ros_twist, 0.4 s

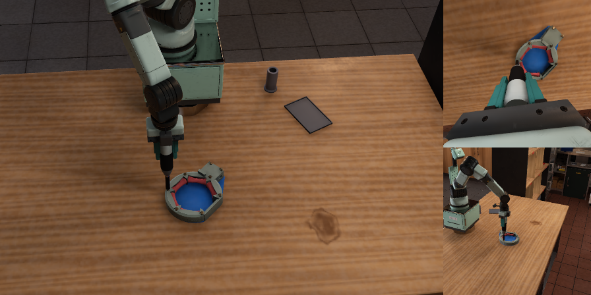R 420 -72 197, 0 0 -100, -1 100 0, 36. Camera 1486 -98 1429, -65 11 -75, 12 99 4

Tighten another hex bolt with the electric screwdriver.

twist: {linear: {x: -0.001, y: 0.002, z: -0.001}, angular: {x: 0.00, y: 0.00, z: 0.00}}
gripper: {position: 0.026}
